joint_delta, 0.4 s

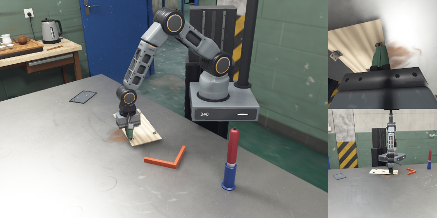R joints 61 42 107 1 29 92, 274 -384 791, 2 -1 -100, 43 -90 1, 0. Torso joints 480. Base. Camera 1337 -185 1477, -88 -4 -47, -3 100 -2

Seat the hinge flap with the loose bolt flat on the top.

R500500500500500499511 B500500500
